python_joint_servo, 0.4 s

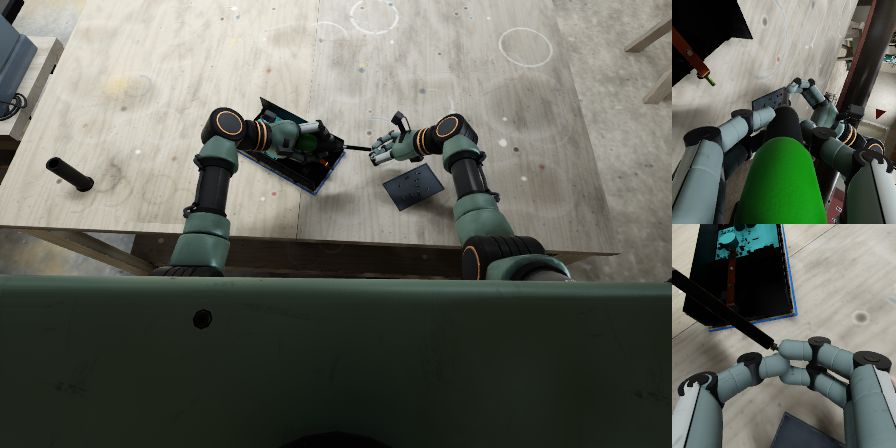R joints 23 0 55 46 -63 22, 599 -94 97, 31 63 -71, 81 -57 -16, 0, tips 0 -4 128, 12 4 130, -12 3 130. L joints 13 -3 78 52 -74 107, 558 34 186, 28 -79 -55, 26 -49 83, 20, tips 0 21 145, 12 -16 147, -12 -17 146. Torso joints 855. Base. Camera 111 1 830, 36 0 -93, 1 -100 0
right.servo_j([0.398, 0.008, 0.959, 0.802, -1.105, 0.388])
right.gripper.move(0.000)
right.move_thumb(0.000, -0.004, 0.128)
right.move_index(0.012, 0.004, 0.130)
right.move_middle(-0.012, 0.003, 0.130)
left.servo_j([0.235, -0.046, 1.355, 0.913, -1.288, 1.869])
left.gripper.move(0.020)
left.move_thumb(0.000, 0.021, 0.145)
left.move_index(0.012, -0.016, 0.147)
left.move_middle(-0.012, -0.017, 0.146)
torso.move(0.855)
base.move(0.000, 0.000, 0.000)

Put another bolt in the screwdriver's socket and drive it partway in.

right.servo_j([0.394, 0.003, 0.966, 0.796, -1.105, 0.393])
right.move_thumb(0.000, 0.000, 0.125)
right.move_index(0.012, 0.000, 0.128)
right.move_middle(-0.012, 0.000, 0.128)
left.servo_j([0.233, -0.048, 1.362, 0.906, -1.289, 1.854])
left.gripper.move(0.006)
left.move_thumb(0.000, -0.011, 0.130)
left.move_index(0.012, 0.010, 0.134)
left.move_middle(-0.012, 0.011, 0.131)
